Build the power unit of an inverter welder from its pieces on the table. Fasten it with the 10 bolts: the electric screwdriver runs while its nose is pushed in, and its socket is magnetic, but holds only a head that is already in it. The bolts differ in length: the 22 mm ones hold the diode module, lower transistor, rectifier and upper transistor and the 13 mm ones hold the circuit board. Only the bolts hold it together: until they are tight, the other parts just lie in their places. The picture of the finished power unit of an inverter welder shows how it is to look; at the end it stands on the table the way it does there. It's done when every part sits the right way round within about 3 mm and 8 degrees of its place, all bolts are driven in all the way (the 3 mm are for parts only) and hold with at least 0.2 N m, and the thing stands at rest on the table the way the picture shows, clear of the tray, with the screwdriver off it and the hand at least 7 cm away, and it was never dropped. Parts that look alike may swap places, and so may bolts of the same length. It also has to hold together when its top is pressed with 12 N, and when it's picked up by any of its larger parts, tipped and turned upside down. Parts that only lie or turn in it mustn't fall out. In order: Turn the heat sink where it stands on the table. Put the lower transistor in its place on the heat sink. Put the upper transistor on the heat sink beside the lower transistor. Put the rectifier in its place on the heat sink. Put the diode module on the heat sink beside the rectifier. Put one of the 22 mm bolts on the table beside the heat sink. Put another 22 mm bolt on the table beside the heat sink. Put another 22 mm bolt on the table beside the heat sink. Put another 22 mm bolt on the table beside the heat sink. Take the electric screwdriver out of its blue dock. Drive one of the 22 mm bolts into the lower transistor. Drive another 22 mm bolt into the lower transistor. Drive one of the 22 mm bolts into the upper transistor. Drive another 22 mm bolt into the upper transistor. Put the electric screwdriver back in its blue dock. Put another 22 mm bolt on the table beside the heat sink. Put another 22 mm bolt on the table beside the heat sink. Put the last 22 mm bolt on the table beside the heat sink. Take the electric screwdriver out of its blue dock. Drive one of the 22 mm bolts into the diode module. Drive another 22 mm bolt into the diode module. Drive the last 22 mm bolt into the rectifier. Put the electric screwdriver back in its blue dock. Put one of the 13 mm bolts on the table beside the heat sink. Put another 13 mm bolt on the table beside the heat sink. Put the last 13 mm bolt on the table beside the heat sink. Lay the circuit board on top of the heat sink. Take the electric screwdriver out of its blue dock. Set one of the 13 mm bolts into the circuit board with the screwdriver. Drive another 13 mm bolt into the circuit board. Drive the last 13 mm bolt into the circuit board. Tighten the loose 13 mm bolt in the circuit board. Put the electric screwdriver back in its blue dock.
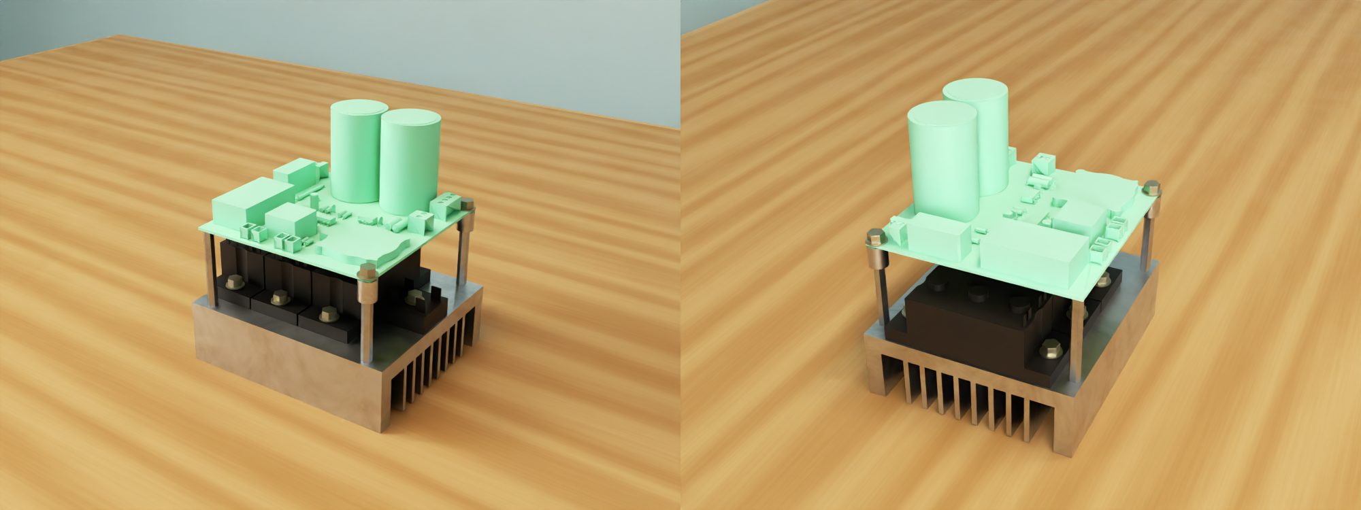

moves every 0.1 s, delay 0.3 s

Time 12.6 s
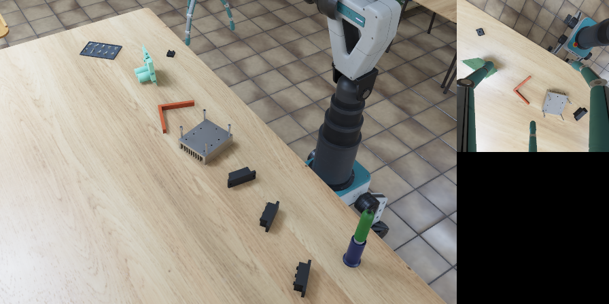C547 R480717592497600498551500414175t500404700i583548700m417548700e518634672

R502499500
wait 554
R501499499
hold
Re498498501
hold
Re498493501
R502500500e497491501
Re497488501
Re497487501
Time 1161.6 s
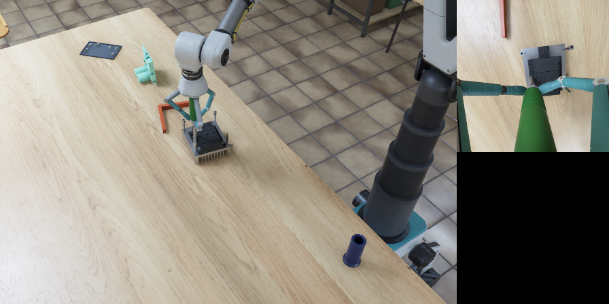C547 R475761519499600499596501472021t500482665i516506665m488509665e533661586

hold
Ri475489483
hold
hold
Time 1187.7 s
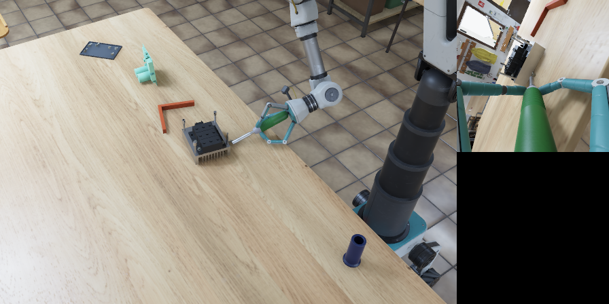C547 R520781535413534465533594508021t500482665i514508665m486508665e563688611

R502498502
R504497502
R507496502
R510495505
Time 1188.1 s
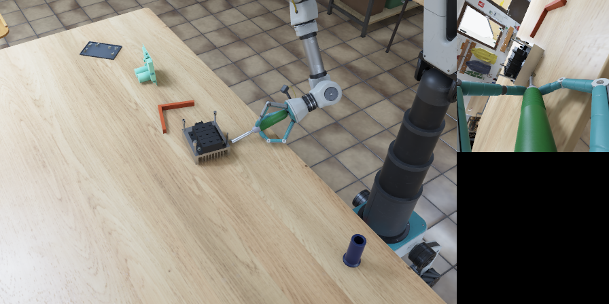C547 R520781536413534465533594508021t500482665i514508665m486508665e563688611

R512494509
R514493511
R515492512500500499500
R515492511501500498500
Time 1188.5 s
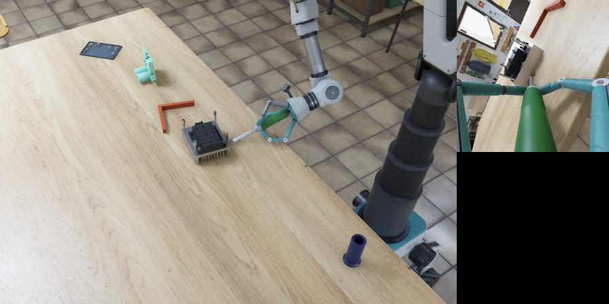C547 R521781537413534465533594508021t500482665i514508665m486508665e563687612

R512493509
R508495506
hold
Rt500519488
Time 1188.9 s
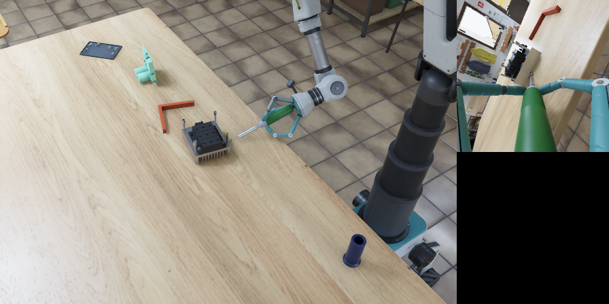C547 R526779541413535465534594508021t500482665i514508665m486508665e564685615

hold
hold
hold
hold
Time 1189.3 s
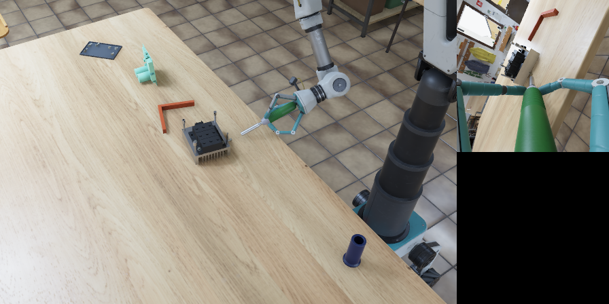C547 R527778542413536465535593508021t500482665i514508665m486508665e565684616

hold
hold
hold
hold
hold
hold
hold
hold
hold
hold
Rm520487485
hold
hold
Rt500518489
hold
Rt500519488
hold
hold
Rt500518489
hold
Rt500519488
hold
hold
Rt500518489
hold
Rt500519488
hold
hold
Rt500518488
hold
Ri483488489
hold
hold
hold
hold
hold
Rm519487484
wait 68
Rm520487484
hold
hold
hold
hold
hold
hold
hold
hold
hold
hold
R500499499
R497500500500498501500
R492503500499497501500
R487506500499495502500e494498496
R485507499499495503500
R485506497499496502500
R488504497
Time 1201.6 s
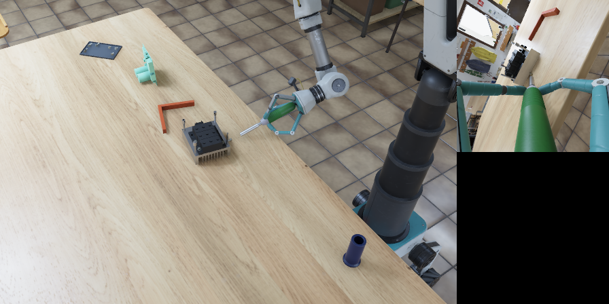C547 R526779542413535464534594509021t500482665i514508665m486508665e564684616

R492501497
R496499497500499500500
R498499498
hold
